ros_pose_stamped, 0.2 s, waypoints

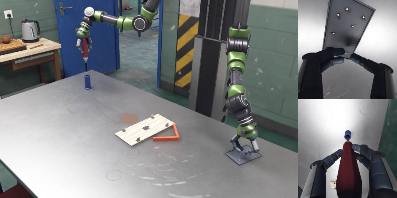R 364 -681 268, 2 0 -100, -100 -1 -2, 19, tips 0 -18 145, 12 19 146, -12 18 146. L 357 452 40, 4 2 -100, 10 99 2, 12, tips 0 15 129, 12 -14 131, -12 -14 130. Base. Camera 1408 800 836, -67 -59 -46, -67 75 2
right_pose: {position: {x: 0.3643, y: -0.6807, z: 0.2679}, orientation: {x: -0.712, y: 0.702, z: -0.005, w: 0.007}}
right_gripper: {position: 0.0192}
right_thumb: {thumb_x: 0.0000, thumb_y: -0.0179, thumb_z: 0.1445}
right_index: {index_x: 0.0115, index_y: 0.0188, index_z: 0.1461}
right_middle: {middle_x: -0.0115, middle_y: 0.0180, middle_z: 0.1458}
left_pose: {position: {x: 0.3568, y: 0.4521, z: 0.0405}, orientation: {x: 0.050, y: 0.999, z: 0.011, w: 0.018}}
left_gripper: {position: 0.0119}
left_thumb: {thumb_x: 0.0000, thumb_y: 0.0151, thumb_z: 0.1294}
left_index: {index_x: 0.0115, index_y: -0.0140, index_z: 0.1307}
left_middle: {middle_x: -0.0115, middle_y: -0.0138, middle_z: 0.1302}
base: {forward: 0.0000, left: 0.0000, turn_left: 0.000}

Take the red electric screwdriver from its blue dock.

right_pose: {position: {x: 0.3647, y: -0.6806, z: 0.2723}, orientation: {x: -0.712, y: 0.703, z: -0.004, w: 0.007}}
right_gripper: {position: 0.0045}
right_thumb: {thumb_x: 0.0000, thumb_y: 0.0024, thumb_z: 0.1356}
right_index: {index_x: 0.0115, index_y: 0.0024, index_z: 0.1400}
right_middle: {middle_x: -0.0115, middle_y: 0.0033, middle_z: 0.1402}
left_pose: {position: {x: 0.3568, y: 0.4522, z: 0.0404}, orientation: {x: 0.050, y: 0.999, z: 0.011, w: 0.018}}
left_gripper: {position: 0.0117}
left_thumb: {thumb_x: 0.0000, thumb_y: 0.0150, thumb_z: 0.1292}
left_index: {index_x: 0.0115, index_y: -0.0140, index_z: 0.1300}
left_middle: {middle_x: -0.0115, middle_y: -0.0137, middle_z: 0.1303}
base: {forward: -0.0001, left: -0.0002, turn_left: 0.000}
